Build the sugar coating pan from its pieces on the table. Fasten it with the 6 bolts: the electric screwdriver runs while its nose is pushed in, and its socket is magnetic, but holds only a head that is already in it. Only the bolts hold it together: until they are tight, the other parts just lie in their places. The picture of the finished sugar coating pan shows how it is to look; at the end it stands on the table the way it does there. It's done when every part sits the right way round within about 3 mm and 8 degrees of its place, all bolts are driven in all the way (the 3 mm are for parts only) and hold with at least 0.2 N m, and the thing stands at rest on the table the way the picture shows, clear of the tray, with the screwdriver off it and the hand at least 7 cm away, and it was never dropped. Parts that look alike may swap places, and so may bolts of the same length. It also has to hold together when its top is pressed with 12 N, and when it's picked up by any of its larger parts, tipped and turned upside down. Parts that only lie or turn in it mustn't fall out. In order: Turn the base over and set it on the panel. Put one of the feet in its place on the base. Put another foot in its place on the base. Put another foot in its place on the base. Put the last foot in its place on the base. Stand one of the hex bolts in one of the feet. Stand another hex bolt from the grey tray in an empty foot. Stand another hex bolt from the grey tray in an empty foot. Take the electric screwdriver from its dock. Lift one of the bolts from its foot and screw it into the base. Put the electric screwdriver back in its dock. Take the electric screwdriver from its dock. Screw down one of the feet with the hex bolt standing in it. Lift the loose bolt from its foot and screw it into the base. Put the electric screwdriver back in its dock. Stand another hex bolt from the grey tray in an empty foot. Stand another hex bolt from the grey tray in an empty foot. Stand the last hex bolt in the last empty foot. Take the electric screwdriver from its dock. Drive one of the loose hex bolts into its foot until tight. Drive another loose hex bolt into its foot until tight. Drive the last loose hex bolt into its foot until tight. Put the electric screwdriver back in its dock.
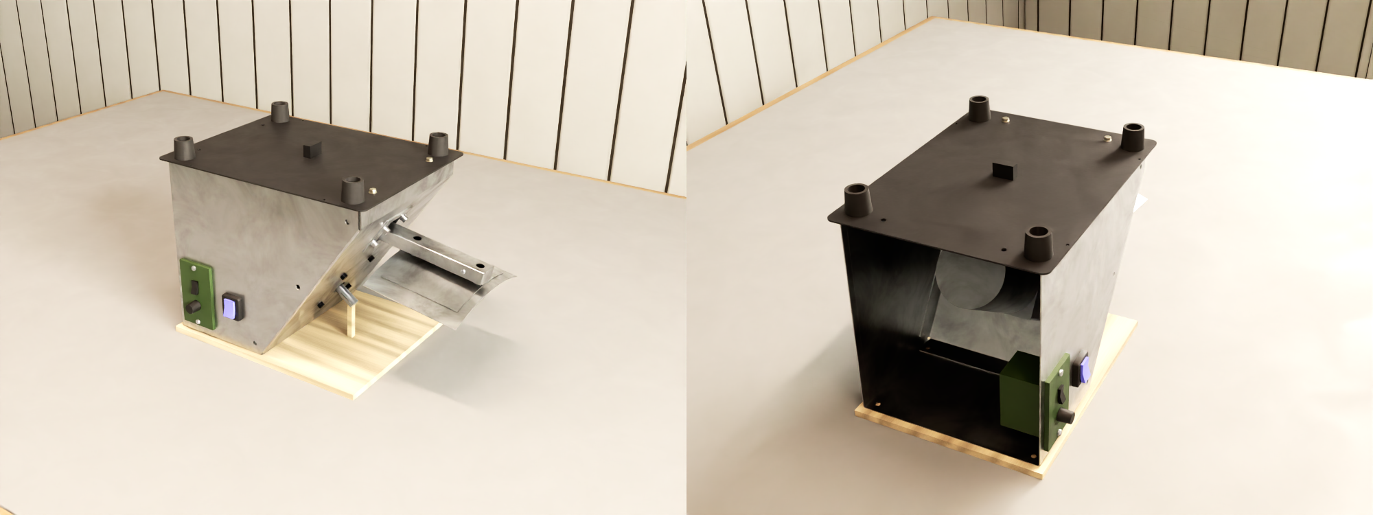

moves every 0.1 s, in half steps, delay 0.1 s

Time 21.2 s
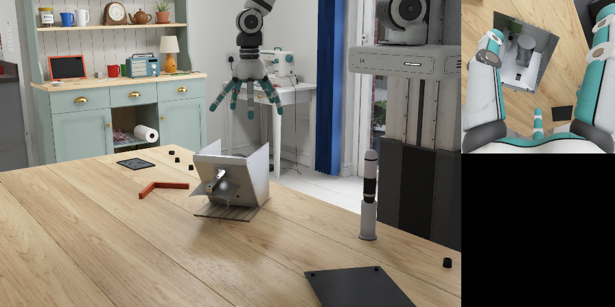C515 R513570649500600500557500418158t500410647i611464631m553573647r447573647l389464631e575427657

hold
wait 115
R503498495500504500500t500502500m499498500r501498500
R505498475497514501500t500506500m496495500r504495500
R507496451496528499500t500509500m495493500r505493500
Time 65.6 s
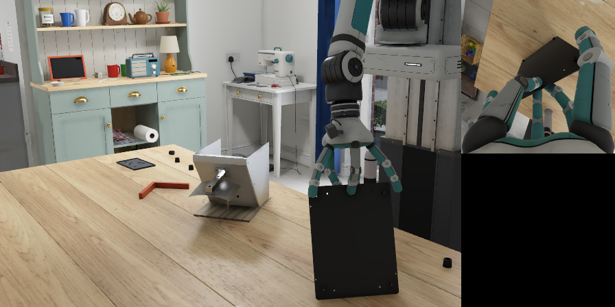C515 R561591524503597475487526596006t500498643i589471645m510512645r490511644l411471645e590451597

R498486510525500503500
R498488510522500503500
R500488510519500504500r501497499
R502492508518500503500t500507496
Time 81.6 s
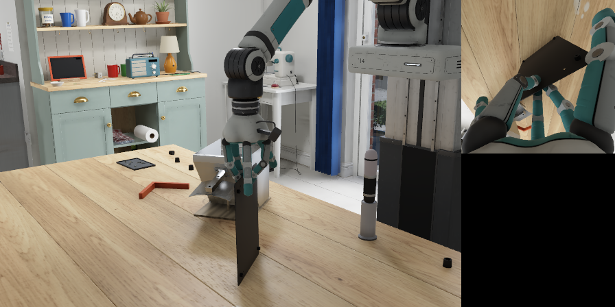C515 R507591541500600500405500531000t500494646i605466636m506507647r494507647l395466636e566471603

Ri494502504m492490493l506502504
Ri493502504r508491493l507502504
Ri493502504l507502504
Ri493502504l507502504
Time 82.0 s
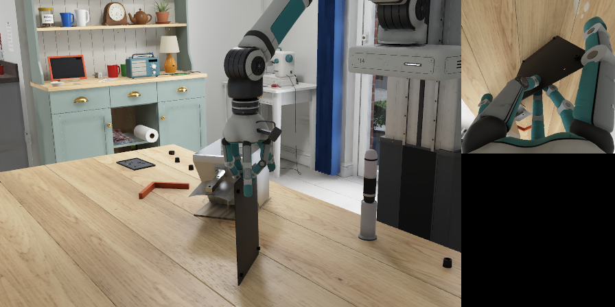C515 R507591541500600500405500531000t500495647i598468640m506507648r494507647l402468640e566471603

Ri493502504l507502504
hold
hold
hold
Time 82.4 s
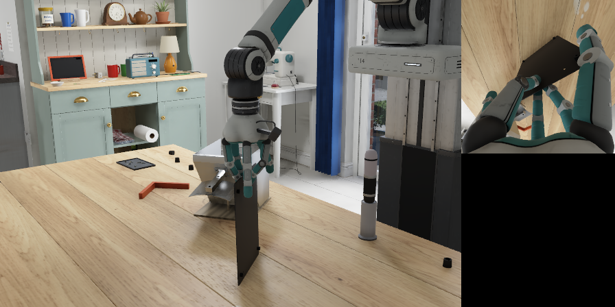C515 R507591541500600500405500531000t500495647i591471645m506507648r494507647l409471645e566471603

hold
hold
Rm493490493r509490493
hold
hold
Rt500509494
hold
hold
hold
hold
hold
hold
Rr509491492
Rt500509495m493491494
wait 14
Rt501509495
Rt501509495r510490492
R503496502t501509495
R509496501499500502500t501509495
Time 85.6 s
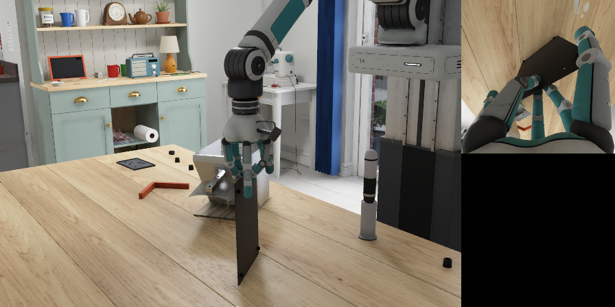C515 R507591541500600500405500531000t500494647i589471645m506507648r494507647l411471645e566471603

R516496499499500504500t501509495
R522496496502500508500t501509495
R531496494504500512500
R536498493506500516500t501509494r507492494
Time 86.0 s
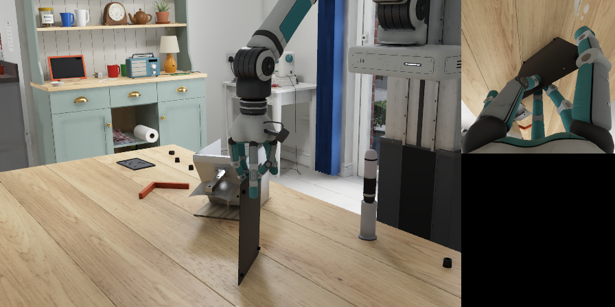C515 R511591540496600501405496531000t500494647i589471645m506507648r494507647l411471645e569468602

R540498491506500519500t501509494
R544500489505500521500t501509494
R546504486507500522500t501509494
R549508485507500522500t501509495
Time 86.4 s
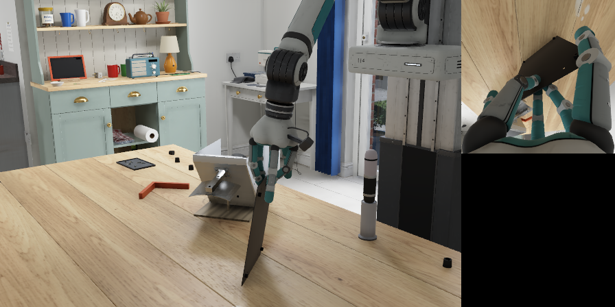C515 R519592538481598505407481530000t500494646i589471645m506506648r494507647l411471645e576464598

R550512484507500522500t501509495r507492494
R552516485508500523500t501510495
R552520488508500523500t501510494
R552524488507500522500t501510494
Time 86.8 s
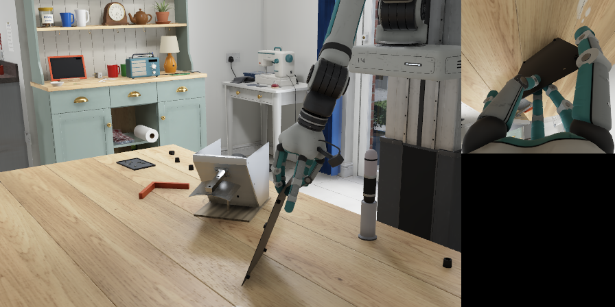C515 R530595534465593511411464529000t500494647i589471645m506506648r494506647l411471645e585464592

R550528488507500522500t501510494m493492494
R550532488507500522500
R550536488507500522500t501510494
R546540490506500519500t501510494m493492495
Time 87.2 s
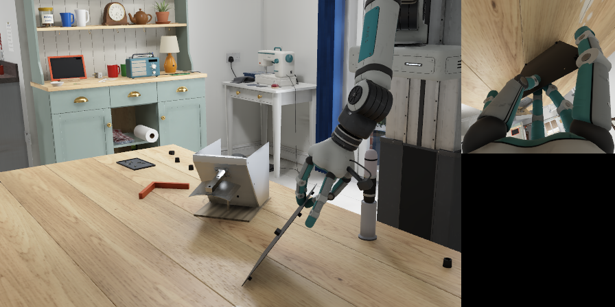C515 R542602530449584516420446526000t500494647i589471645m506506648r494506647l411471645e596472583

R542542492505500518500t501510494
R537544492506500516500t501510494
R536546493504500515500t501510494
R533546494504500512500t501510494
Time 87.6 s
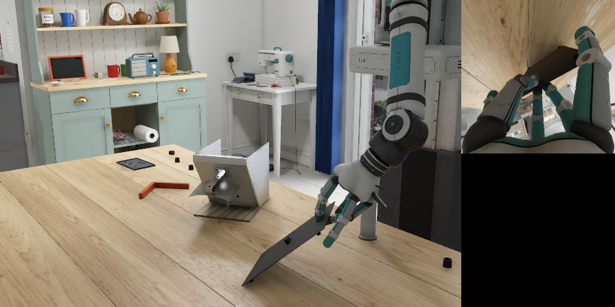C515 R549610528440577519426437524000t500493647i589471645m506506648r494506647l411471645e602481579

R531546494504500512500t501511494
R526546494503498509500t501511493
R521546495503498509500t501511493
R518542495502500508500t501512493
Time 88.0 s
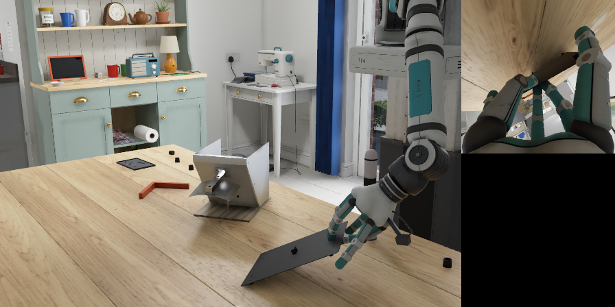C515 R555621526433572521432430522000t500492647i589471645m506506648r494506647l411471645e608494576

R517540497501500506500t501512493m492491493
R513536499502500504500t501512493
R509534501501500503500t501512493
R506530502t501513492
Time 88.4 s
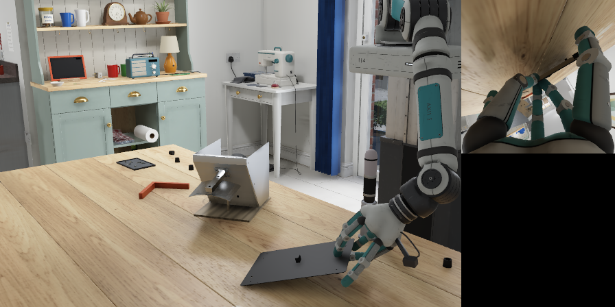C515 R559629524430568522436426521001t500491648i589471645m506506648r494506647l411471645e612507575

R504524501500500500500t501514492m493492493
R502520501500500500500
R502516501t501515491
Rt501515492r506493495
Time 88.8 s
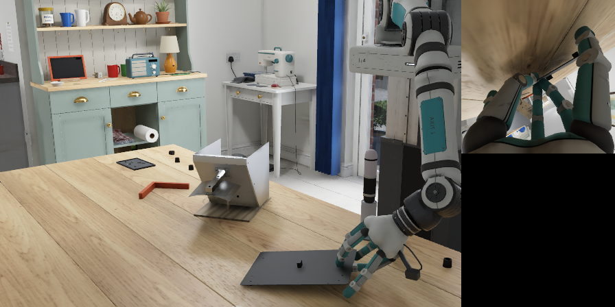C515 R560635524428566523437425520003t500489649i589471645m506506648r494506647l411471645e613515576

Rt501516491
Rt501516491m493491494
Rt501516491
Rt501516491
Rt501516491
Rt501516491
Rt501516491m494491494
Rt501517491r505492495
Rt501517491
Rt501517491
Rt501517490
Rt501517490
Rt501517490m495491495
Rt501517490
Rt501517490
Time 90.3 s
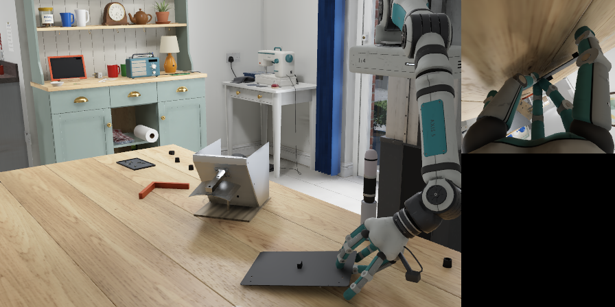C515 R560635524428566523437425520003t500489649i589471645m506507648r494507647l411471645e613516576

Rt501517490
Rt501517490
Rt501517490m496490495r504492495
Rt501517490
Rt501517490
R498500503499500497500t501518490
Rt501518489
Rt501518489m497491495
R499498504t501518489r504492495
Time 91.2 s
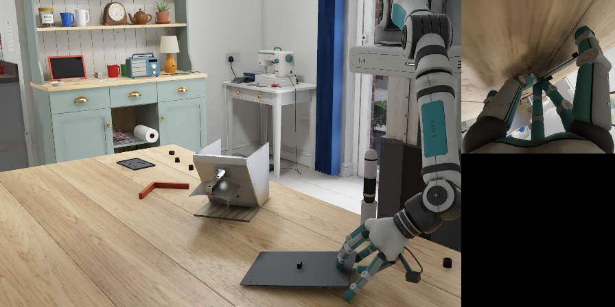C515 R560635524428565523438424520003t500489649i589471645m506507648r494507647l411471645e613517576

Rt501518489
Rt501518489
Rt501518489
Rt501518489
Rt501518489
Rt501518489r503492495
Rt501518490r503492496
Rt501518490
Rt501518489m498491495
Rt501518489
Rt501518489r502492496
Rt501517490
Rt501517490
Rt501518489
Rt501518489
Rt501518489
Rt501517489
Rt501517490m498491496
R498500503497500493500t500508496m499496498r501496498
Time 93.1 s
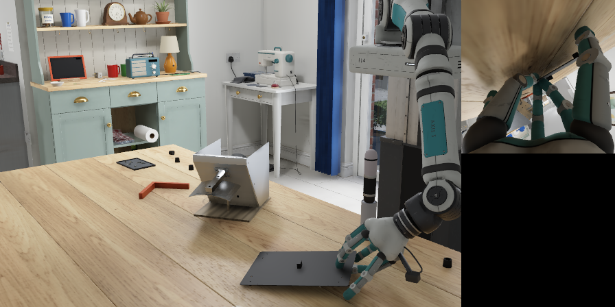C515 R560635524428565523438424520003t500490648i589471645m506507648r494507647l411471645e613517576

R493502503497500491500t500499500m500501500r500501500
R492502504496500488500
R492500504495500487500t500502499
R492496504494500484500t500503499
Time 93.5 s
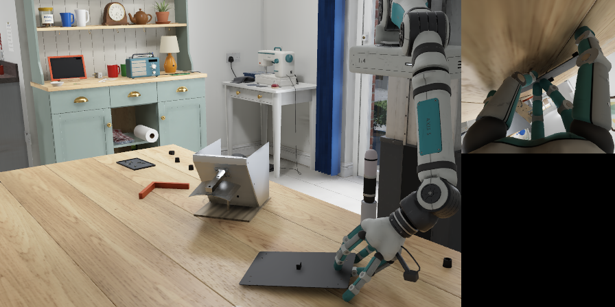C515 R559636524432570522434428521008t500486650i589471645m507508648r493508648l411471645e612515576

R492498504494500481500
R492496504494500481500t500501497m502503499r498503499
R491498506494500481500t500501496i508498496m503503499r498503499l492497496
R491498506494500481500t500505495m502502499r499502499
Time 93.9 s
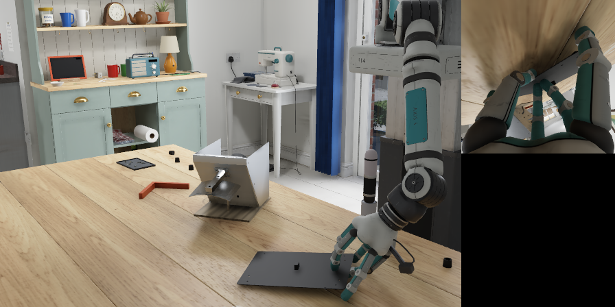C515 R558637525441578519425438524012t500482650i589471645m507510647r492510647l411471645e608508576

R491496506494500481500t500506495i511496493m502502499r499502499l489497493
R494496505494500481500t500505495i511496492m504504500r497504500l490497493
R492498504492500480500t500506494i512496492m504504500r496505500l489497492
R492500504494500481500t500505494i510497492m505506500r495507500l489496492
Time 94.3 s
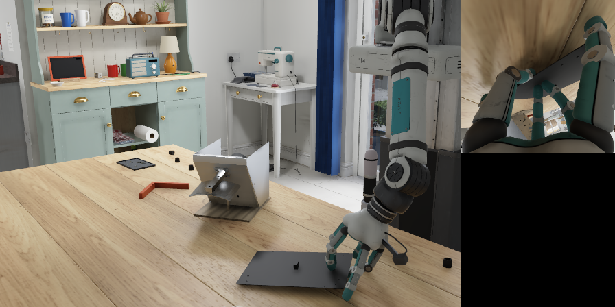C515 R556637525451586515418449526018t500479648i602467638m508512645r491512645l399467638e603503577

R492498504495500482500i508498494m506506501r494507501l491497493
R494498505496500485500t500504495i505498495m508509502r493509501
R495498504496500488500t500500495m511512503r491511501
R499500502495500489500t500496496m514515503r490512501l499500499
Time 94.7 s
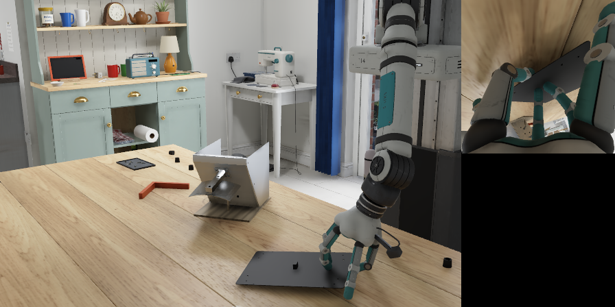C515 R555637526461591512413459528029t500477646i612464630m511517643r486520645l388464630e599499578

R503498502497500491500t500492497m515516503r492510501l499500499
R507498500t500488499i502500498m513514501
R507498500t500487500m503505501l498499498
R509498501t500490500i505499496m498499500r500501500
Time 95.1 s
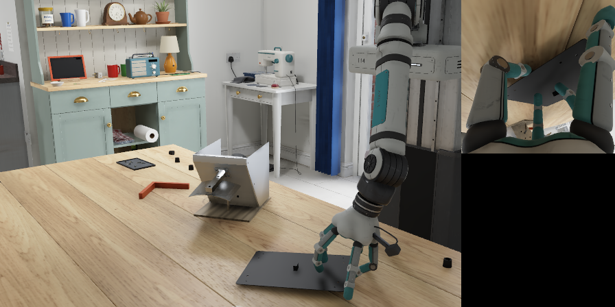C515 R556638525465593511411463528064t500463643i607465634m527535647r477531646l389464631e597499578

Rt500495502m495496500
R506498502t500501503r500499500l499500499
R507498500t500503503r500499500
R507498500
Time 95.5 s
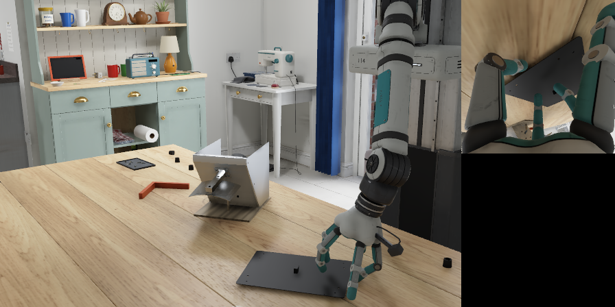C515 R557638525465593511411463528063t500459645i611464631m523531647r477531646l387463629e598498578

R507496500t500502501i502499498
R507496500
R510494500
R510494500
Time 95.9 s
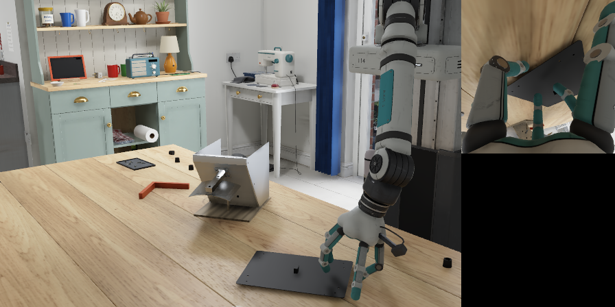C515 R559638524465593511411463528060t500462647i613463629m522531647r477531646l387463629e599498578

R510494500
R507496500
hold
hold
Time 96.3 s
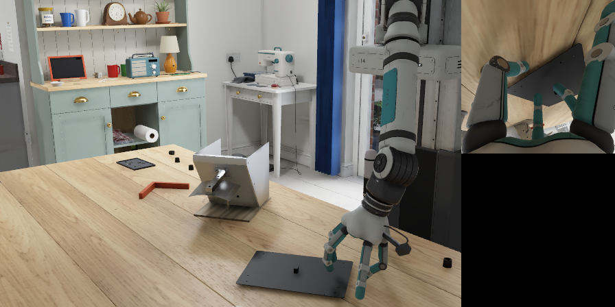C515 R560637524465593511411463528060t500462647i613463629m522531647r477531646l387463629e600498578

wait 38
R501494503498500499500
R499478504496500492500
R495462504494500484500
R485454507493500475500
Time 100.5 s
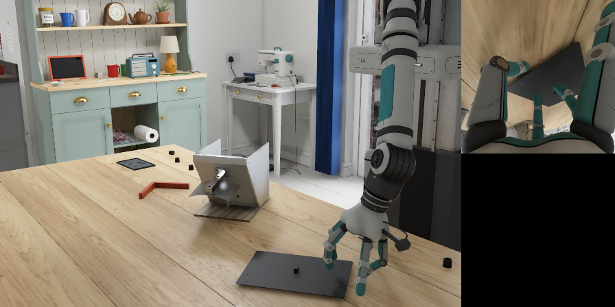C515 R560634524469595509410468529060t500462647i613463629m522531647r477531646l387463629e599495578

R478456511492500470500
R469460513490502466500
R466466510490502469500
R469470510493500475500
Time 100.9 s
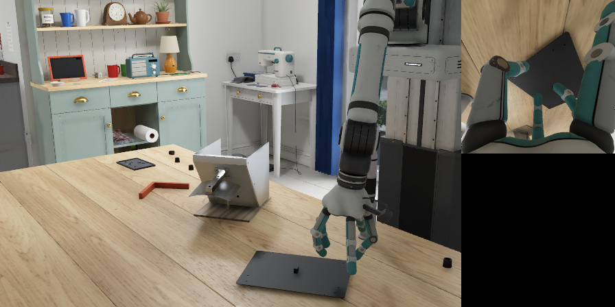C515 R556626526490599503405490531060t500462647i613463629m522531647r477531646l387463629e590485582

R474474509494500484500
R487486508497500491500
R497494505
hold
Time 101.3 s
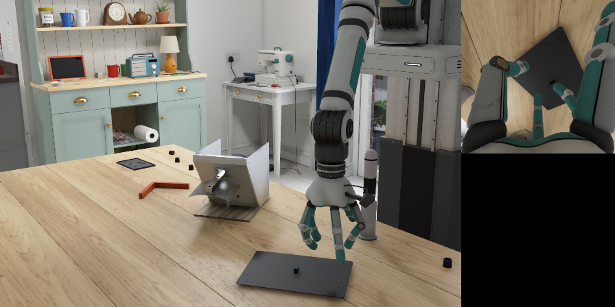C515 R552622527501600500405501530060t500462647i613463629m522531647r477531646l387463629e583482586

hold
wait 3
Rt500496501m502503501r498503501
Rt500483504m510513504r490514504
Rt500465504m520527504r482525504
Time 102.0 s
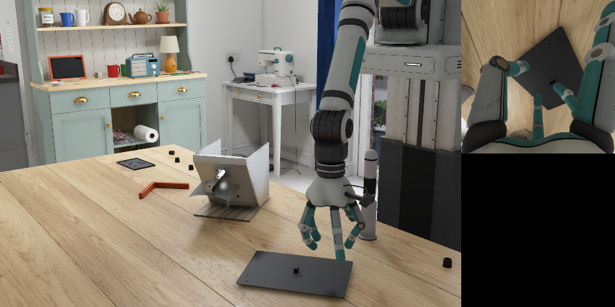C515 R552622527501600500405501531063t500460647i613463629m523532647r477532647l387463629e583482586

Rt500457500m526536500r475535500
Rt500464496m520528497
Rm513518495r486520495
Rr493510497
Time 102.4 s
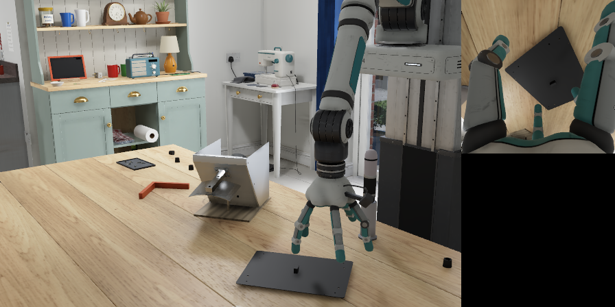C515 R552622527501600500405501531151t500414648i613463629m549567649r452566649l387463629e583482586

hold
hold
hold
hold
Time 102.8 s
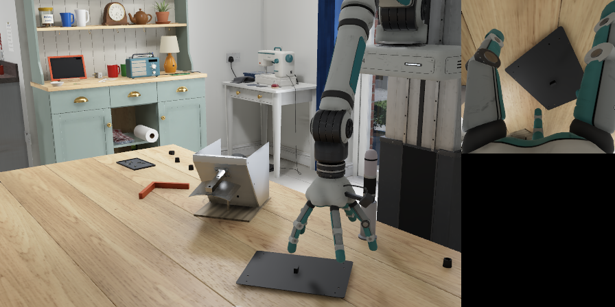C515 R552622527501600500405501531158t500410647i613463629m552572647r447573647l387463629e583482586

hold
R498494503t500503500m499498500r502498500
R485480507t500506500m496495500r504495500
R468474514t500509500m495493500r505492500
R444492522t500510500m494492500r506492500
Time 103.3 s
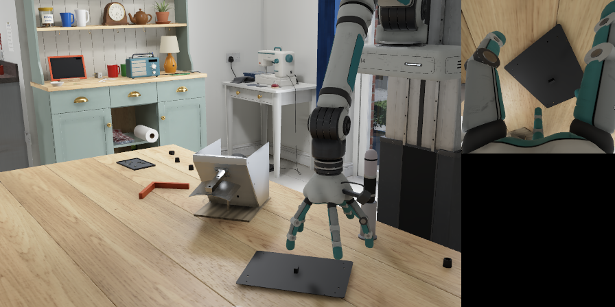C515 R549620527501600500405501531155t500414647i613463629m550569647r450569647l387463629e583481587

R431514525t500510500m494492500r506491500
R445522520t500508500m493491500r506491500
R466520513t500506500m493491500r506491500
R484512509t500505500m493491500r507491500
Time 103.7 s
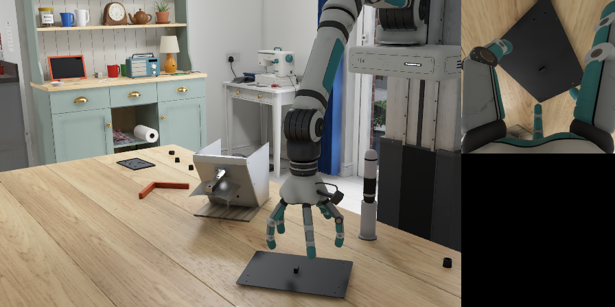C515 R537623531501600500405501531130t500426647i613463629m542558647r457559647l387463629e576485590

R492502504t500506500m494491500r507491500
R496500502t500507500m494491500r507491500
Rt500508500m493491500r507491500
Rt500508500m493491500r507491500
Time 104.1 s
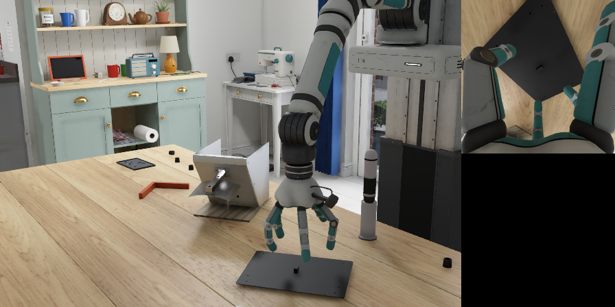C515 R536624532501600500405501531108t500433647i613463629m535548647r465548647l387463629e575487590

Rt500508500m493490500r507491500
Rt500508500m493490498r507490499
Rt500508500m493490494r507490495
Rt500509499m493490490r507490490
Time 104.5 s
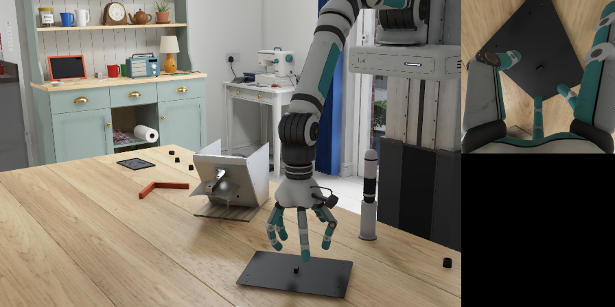C515 R535624532501600500405501531083t500443647i613463629m527537646r473537646l387463629e575487590

Rt500510499m494491488r506491488
Rt500511497m494492491r506492490
Rt500512493m494492495r506492494
Rt500511491m494492498r506492498
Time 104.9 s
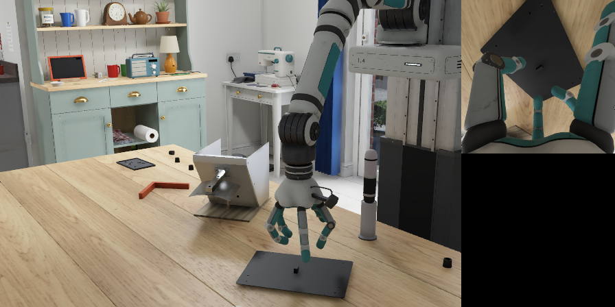C515 R535624532501600500405501531056t500456645i613463629m518525634r481526634l387463629e575487590

Rt500510489m498497499r502497499
Rt500509492m498497500r502497500
Rt500510496r501498500
Rt500509499
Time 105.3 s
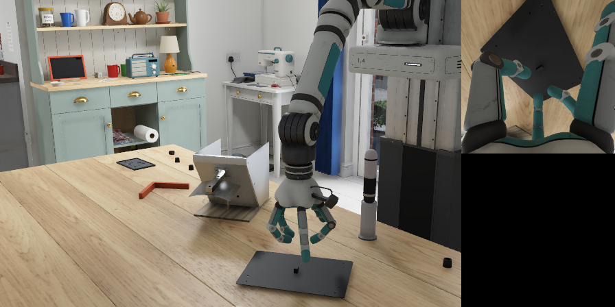C515 R535624532501600500405501531038t500469633i613463629m515520633r485521633l387463629e575487590

Rt500498502
Rt500497499i498501502m497496498r503497498l503501502
Rt500503499i499500500m500499500r501500500l501500500
hold
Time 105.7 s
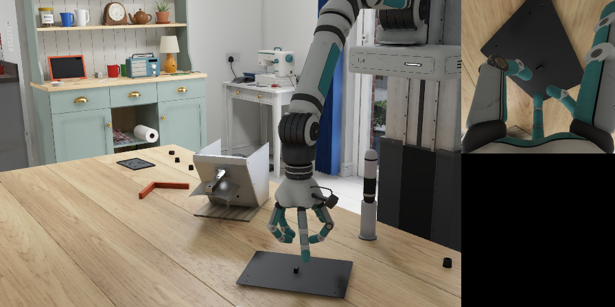C515 R535624532501600500405501531033t500471633i612464630m513518632r487518632l389464630e575487590

Ri501500499r499501501l498499499
Rl499500500
Rm500501500l499500500
hold
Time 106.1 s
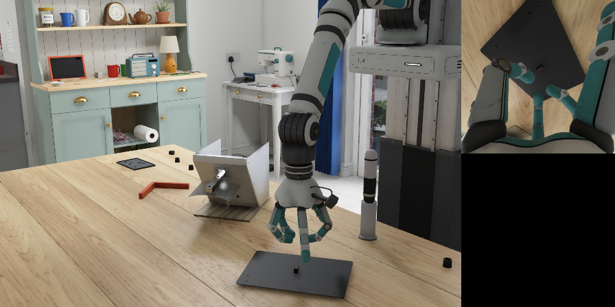C515 R535624532501600500405501531029t500477632i613463629m514518633r487519633l387463629e575487590

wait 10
R501502503
R498518503
R496536502
R497548501499500502500
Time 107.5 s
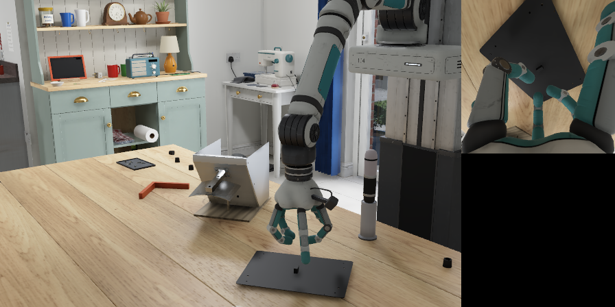C515 R535627532501600500405501531030t500477632i613464629m513519632r487519633l387463629e574492590

R497552501
R499542502
R498530503
R499520502
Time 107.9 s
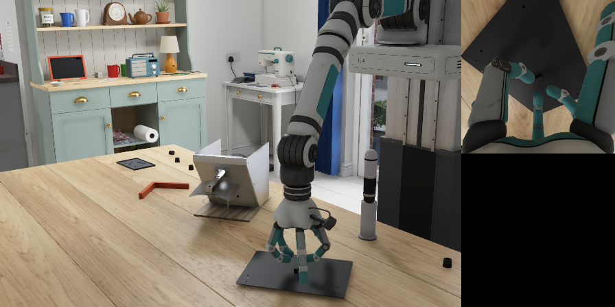C515 R535637531501600500405501531030t500477632i613464629m513519632r487519633l387463629e574499590

R501520503
R500518500
R501518503
hold
